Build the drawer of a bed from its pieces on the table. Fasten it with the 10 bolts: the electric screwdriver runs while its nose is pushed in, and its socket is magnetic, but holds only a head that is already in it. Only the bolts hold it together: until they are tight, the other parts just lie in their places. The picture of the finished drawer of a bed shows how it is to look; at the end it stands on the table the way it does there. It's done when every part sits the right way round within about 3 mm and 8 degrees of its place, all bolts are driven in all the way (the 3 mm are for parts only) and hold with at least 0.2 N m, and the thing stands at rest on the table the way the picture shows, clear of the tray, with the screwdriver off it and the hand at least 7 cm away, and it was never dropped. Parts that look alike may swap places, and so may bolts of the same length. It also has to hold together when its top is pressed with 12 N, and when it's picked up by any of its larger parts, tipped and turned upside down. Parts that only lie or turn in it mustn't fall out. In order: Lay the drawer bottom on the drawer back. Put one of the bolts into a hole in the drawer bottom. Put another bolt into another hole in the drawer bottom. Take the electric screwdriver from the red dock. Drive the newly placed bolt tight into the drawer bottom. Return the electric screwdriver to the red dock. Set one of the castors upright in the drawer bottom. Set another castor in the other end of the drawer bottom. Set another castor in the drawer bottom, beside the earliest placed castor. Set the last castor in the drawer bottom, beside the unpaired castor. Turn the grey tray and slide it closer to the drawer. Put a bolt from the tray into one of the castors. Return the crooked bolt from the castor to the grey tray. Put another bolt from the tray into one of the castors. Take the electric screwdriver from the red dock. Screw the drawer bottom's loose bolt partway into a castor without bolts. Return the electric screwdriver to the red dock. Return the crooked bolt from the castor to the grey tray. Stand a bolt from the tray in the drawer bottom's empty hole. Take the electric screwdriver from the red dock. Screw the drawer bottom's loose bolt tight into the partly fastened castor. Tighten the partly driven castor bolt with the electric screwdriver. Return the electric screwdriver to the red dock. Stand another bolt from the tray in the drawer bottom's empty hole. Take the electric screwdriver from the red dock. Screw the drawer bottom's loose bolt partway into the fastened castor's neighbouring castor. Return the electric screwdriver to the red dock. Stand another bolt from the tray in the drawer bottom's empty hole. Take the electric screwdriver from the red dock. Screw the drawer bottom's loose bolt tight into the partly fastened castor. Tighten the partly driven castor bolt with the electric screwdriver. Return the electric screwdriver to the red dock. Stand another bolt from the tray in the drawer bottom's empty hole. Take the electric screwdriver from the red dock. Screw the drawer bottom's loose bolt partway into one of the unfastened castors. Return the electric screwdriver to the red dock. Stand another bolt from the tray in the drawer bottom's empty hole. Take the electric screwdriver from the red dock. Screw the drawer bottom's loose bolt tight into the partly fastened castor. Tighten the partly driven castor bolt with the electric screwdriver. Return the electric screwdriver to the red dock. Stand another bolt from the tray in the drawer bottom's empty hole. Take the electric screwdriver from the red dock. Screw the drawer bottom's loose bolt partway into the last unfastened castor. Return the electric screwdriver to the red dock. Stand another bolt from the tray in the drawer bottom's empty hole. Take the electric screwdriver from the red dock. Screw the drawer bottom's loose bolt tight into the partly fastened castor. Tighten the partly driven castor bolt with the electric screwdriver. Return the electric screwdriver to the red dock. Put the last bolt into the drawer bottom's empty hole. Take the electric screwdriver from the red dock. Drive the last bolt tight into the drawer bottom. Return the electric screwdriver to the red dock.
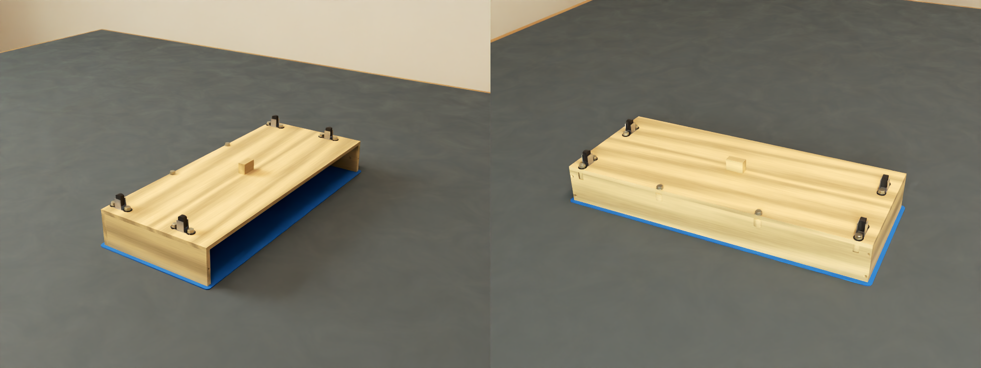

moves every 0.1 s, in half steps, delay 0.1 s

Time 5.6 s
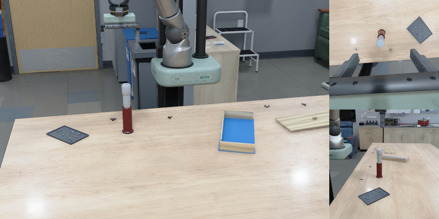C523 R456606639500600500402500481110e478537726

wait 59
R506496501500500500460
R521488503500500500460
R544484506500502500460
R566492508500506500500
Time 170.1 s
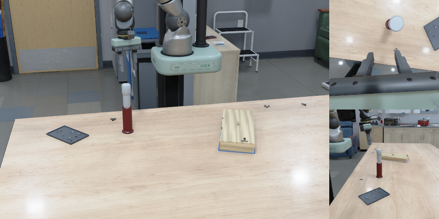C523 R456636665505599491410501457044e467522741

R434560533507488505500
R448574528507490505500
R461584522505490503500
R476592518505490503500
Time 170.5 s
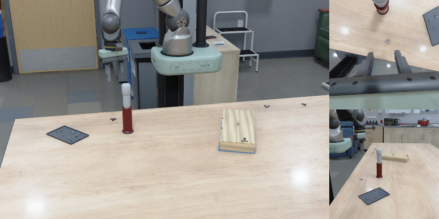C523 R445650671504600496413501450044e459528739

R486596514505490503500
R494596505504490505500e467552454
R496592501503494503500
R498582501503496503500
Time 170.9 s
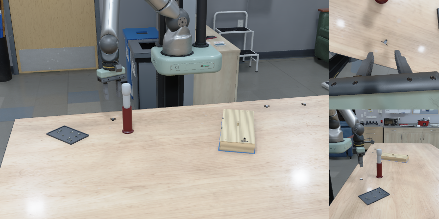C523 R441674673502600499417501444044e449542727

R500568500
R502550499
R502534499
R500516500
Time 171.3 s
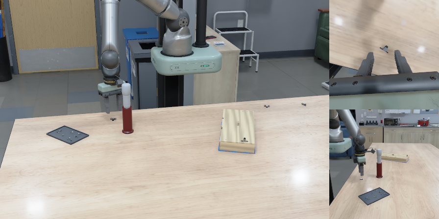C523 R442685673501600500418501443044e447549720

R500504500
hold
hold
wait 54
R504494499
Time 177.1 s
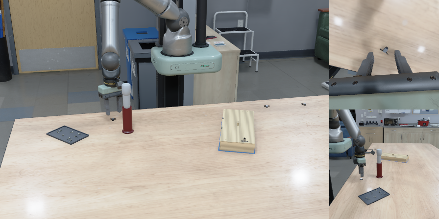C523 R442686673501600500418500443044e447549720

R516480500
R532470505501496502500
R559474511505492503500
R581482516509486505500
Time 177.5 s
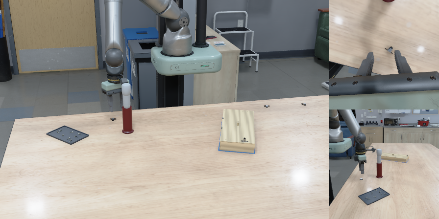C523 R449681675499600501420500440044e453543719

R592488517513480510500e570468456
R593492519516476513500
R593498519516474516500
R595502520516472516500
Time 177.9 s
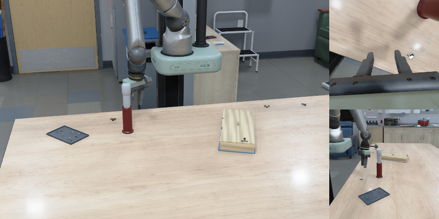C523 R469679679489599511431500427044e471538708

R596502519516472516500e589498447
R595500518515472519500
R594500516512472518500
R595500515512474518500e586512460
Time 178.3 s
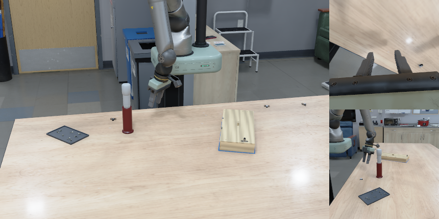C523 R490679683472595517449500414044e492537697

R595500518511474520500
R596502519509472521500
R596502519508472519500e591526469
R595502518508474519500
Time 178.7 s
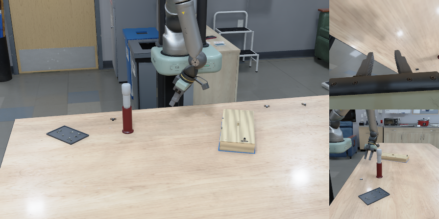C523 R509679687457589516465500406044e507540691

R595504518507474521500
R598504518507474521500
R595502518505474522500
R592502515502474522500
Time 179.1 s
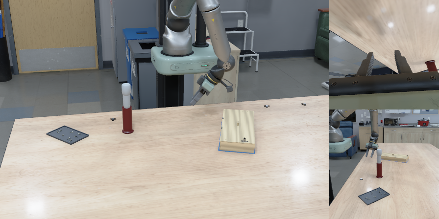C523 R530680691441580510485501401044e529548687

R595502515502474522500e595546505
R598500515502472522500
R595500518499472521500
R595502520497474521500
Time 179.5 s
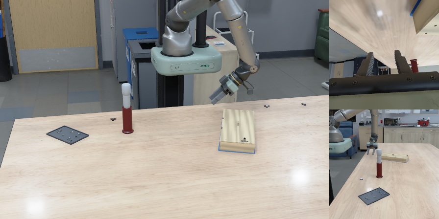C523 R554680695426567495508501400044e557560690

R593504519497474521500
R595506518497472521500e589558538
R596504519497472521500
R596504519494474521500
